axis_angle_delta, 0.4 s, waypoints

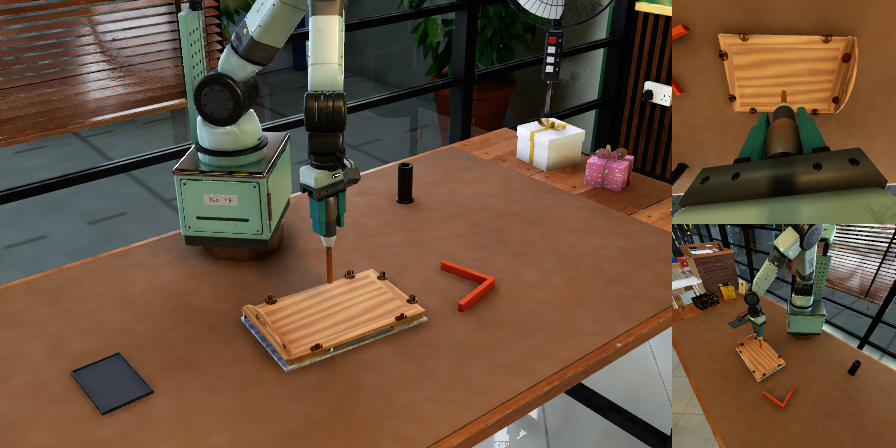R 259 -292 212, -1 1 -100, -64 -77 -1, 37. Camera 485 -1601 875, -14 88 -45, 99 15 -2

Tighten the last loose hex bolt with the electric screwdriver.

position: -8.2 -0.9 -1.6; rotation: 0.44 0.31 -0.84 1.0; gripper: 2.8
